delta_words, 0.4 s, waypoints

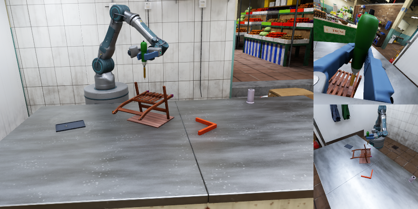R -96 192 1387, -48 9 -88, -88 -2 48, 25. Base. Camera 534, -1 32 95, 100 3 0

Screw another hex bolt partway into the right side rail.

R right 24 down 50 away 11 tipnear 2 ccw 4 tipright 1 close 25
